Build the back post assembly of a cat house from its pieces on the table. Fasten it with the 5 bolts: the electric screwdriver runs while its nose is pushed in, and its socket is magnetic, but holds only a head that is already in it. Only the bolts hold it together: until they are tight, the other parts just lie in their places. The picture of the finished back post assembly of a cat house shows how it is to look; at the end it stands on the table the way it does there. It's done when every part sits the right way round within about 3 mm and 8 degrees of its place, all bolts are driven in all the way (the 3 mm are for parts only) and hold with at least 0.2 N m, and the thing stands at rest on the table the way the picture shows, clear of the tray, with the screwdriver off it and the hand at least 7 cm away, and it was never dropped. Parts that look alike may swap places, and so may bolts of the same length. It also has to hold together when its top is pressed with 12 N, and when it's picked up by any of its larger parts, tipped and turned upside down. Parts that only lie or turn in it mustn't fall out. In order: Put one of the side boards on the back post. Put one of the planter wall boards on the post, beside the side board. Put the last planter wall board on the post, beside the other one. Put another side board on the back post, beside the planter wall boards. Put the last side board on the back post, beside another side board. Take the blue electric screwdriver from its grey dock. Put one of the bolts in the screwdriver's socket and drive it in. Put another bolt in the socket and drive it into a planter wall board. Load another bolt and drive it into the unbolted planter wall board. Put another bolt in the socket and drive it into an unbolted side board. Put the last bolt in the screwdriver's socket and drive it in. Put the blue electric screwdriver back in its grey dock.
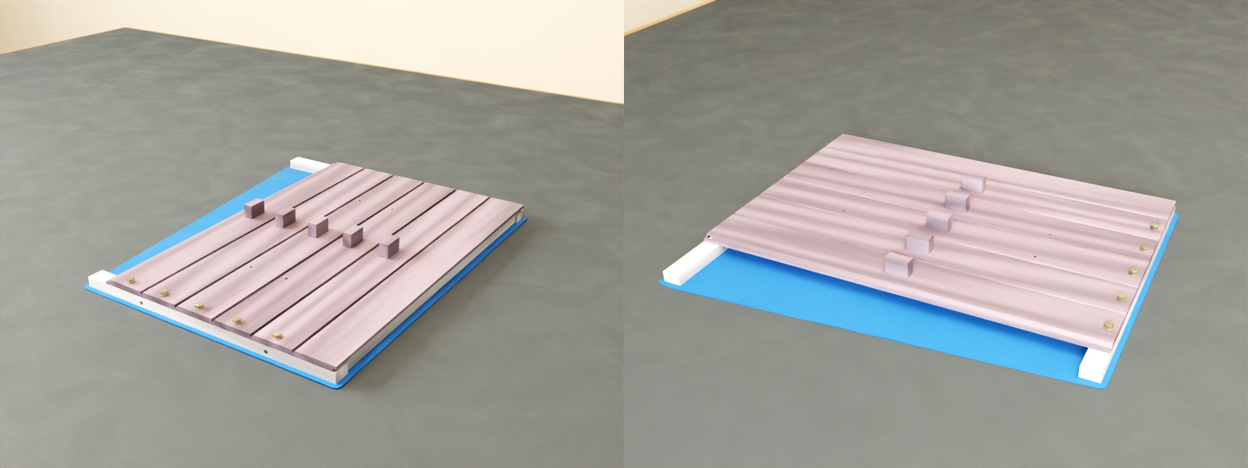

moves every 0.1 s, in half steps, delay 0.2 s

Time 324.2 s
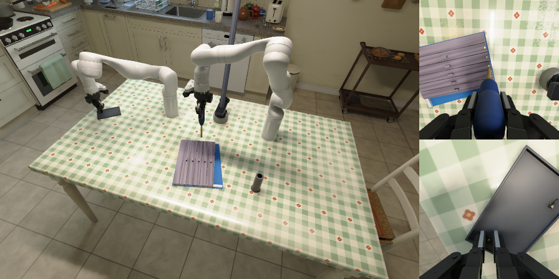C545 R327733542500600500582500443011e370623485 L496682477501600500526499597033e565584444

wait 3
R500502500500500500495
R500502500500500500495
R500502500500500500495
hold
hold
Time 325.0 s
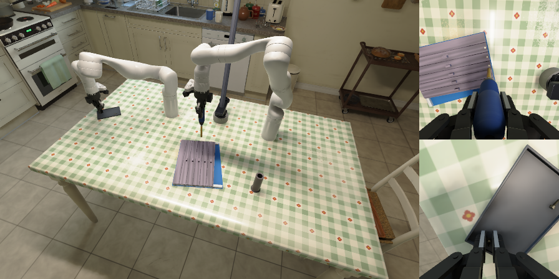C545 R327733542500600500582500443006e370623485 L496682477501600500526499597033e565584444

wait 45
R502500500
R506498500
R511496501
R513496503e505498495
R514498505
R511504503
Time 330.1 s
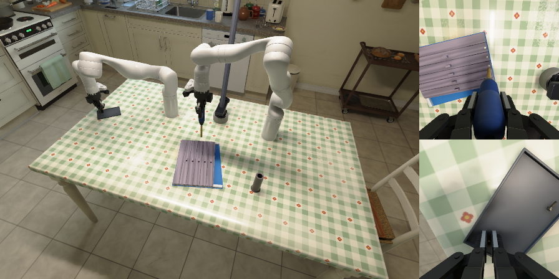C545 R328733542500600500582500443006e371622484 L496682477501600500526499597033e565584444

R506504500500500500505
hold
hold
hold
R498500499
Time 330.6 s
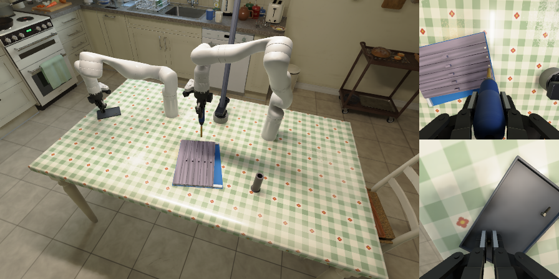C545 R330733543500600500582500443011e371622484 L496682477501600500526499597033e565584444

R494500493
R491500488
R490498484
R490498486
R493500489
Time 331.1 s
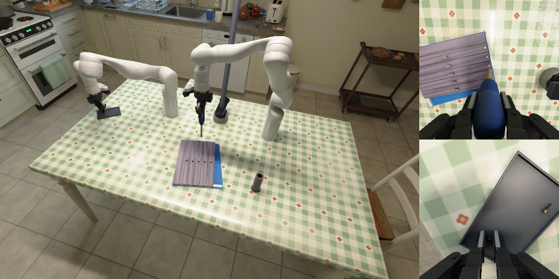C545 R329733541500600500582500443012e372622483 L496682477501600500526499597033e565584444

R496502493
hold
hold
hold
hold
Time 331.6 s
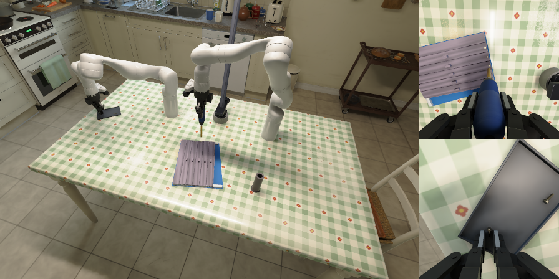C545 R328733539500600500582500443012e372623482 L496682477501600500526499597033e565584444

hold
hold
R500500500
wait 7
R500500500500500500489
hold
hold
hold
hold
hold
hold
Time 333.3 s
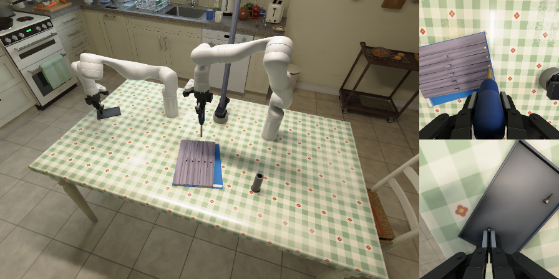C545 R328733539500600500582500443002e372623482 L496682477501600500526499597033e565584444

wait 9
R500498500
R500488500 L501498489501496504500
R500474500 L504496476504490507500
R503448497500498500500 L509496454506482515500
R511430493500490498500e529458499 L515496436509476518500
R527428477499468496500 L519498417510468524500
R552450460500446490500 L520498406515466525500e617498467
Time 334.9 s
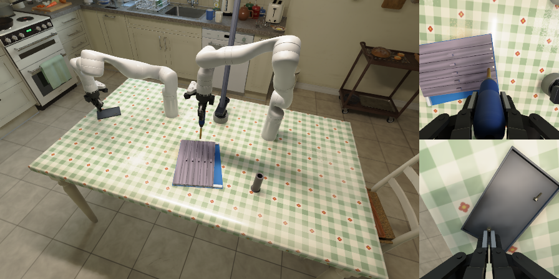C545 R329723538499600500584500446002e376616482 L498682469492600503515498599033e577581441

R568474448499430488500e565424504 L523498402517464527500
R573492445499424486500e564412525 L521496400519464526500
R573496445497422486500 L519496403519464526500
R574498442495422487500 L519498403521464526500
R575498444491424488500 L520498408522468523500e594550456
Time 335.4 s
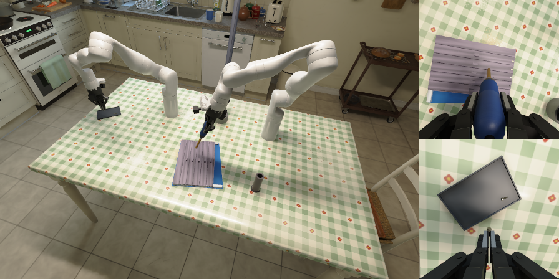C545 R344716527510600501599490503002e391598485 L503681444466593511485483597033e606584433

R573498445488424486500 L519498417522474521500
R573500445488424486500 L512496433516478517500
R573502445486424487500 L510498448514482513500
R577502444484424485500 L506496466509488510500
R575500444482426486500 L507500478506494507500
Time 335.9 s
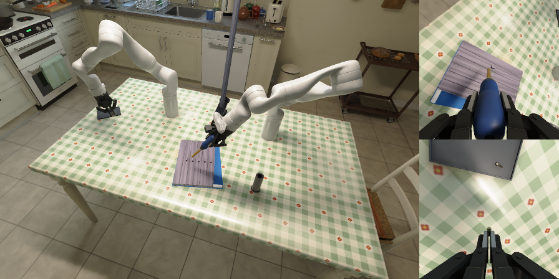C545 R363716512521598501572484568002e403589487 L507681424447583516468463587033e625595423

R576502442482426486500 L502498491503498503500
R575502444480426486500
R574500442478426485500e522486507
R572500443475428483500
R572502443473428484500
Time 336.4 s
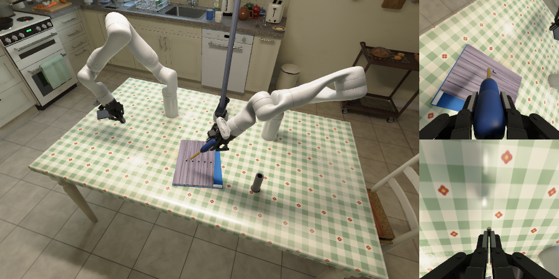C545 R382717497531595503510494599002e411583490 L508681421444581517466459585033e628598422

R571502447471428484500
R571502447469430485500
R573502447469430485500
R573500447468432485500
R571498445465432484500
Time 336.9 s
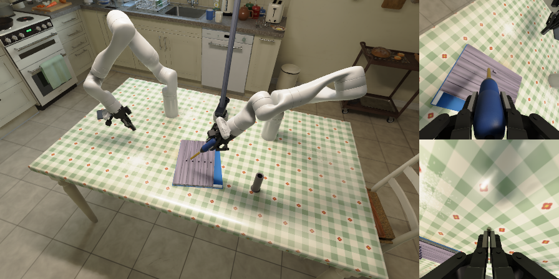C545 R401718482542591504448521583002e413581492 L508681421445582517466459585033e628598422

R570498443463432484500
R572500443463434484500e497508488
R573500447463436482500
R569502448463436482500
R567502448461438483500
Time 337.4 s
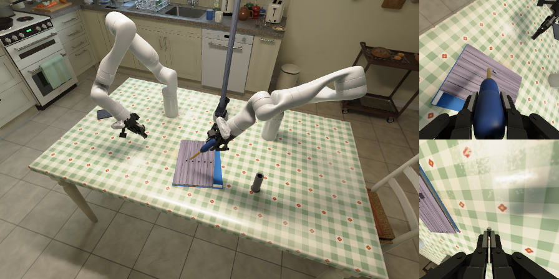C545 R420718466552585505417549527002e412583490 L508681421445582517466459585033e628598422

R567502446459440483500
R567502446457442484500
R570502450457442484500
R569500448455444484500
R569500448455444484500
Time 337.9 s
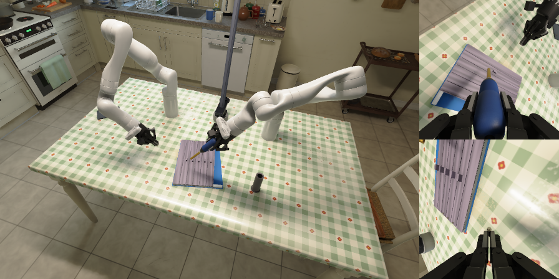C545 R439718452561579506428558461002e408587486 L508681421445582517466459585033e628598422

R567500446452444483500
R569502448452446483500
R569504448452448483500e484538469
R570502450452450483500
R565502455457458486500
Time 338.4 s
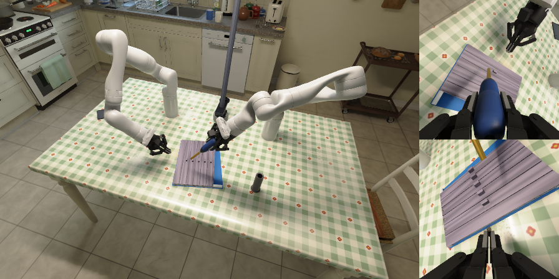C545 R458718439568573507469537412002e403596479 L508681421445582517466460585033e628598422

R559500463468472489500
R555500472482484494500
R552498479491492498500
R546498486
R533498490
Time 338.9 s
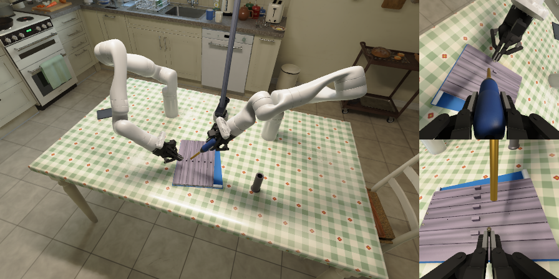C545 R474717430572569507495516401002e404602472 L508681421445582517466459585033e628598422

R519498493
R512500497
R508500498
hold
hold
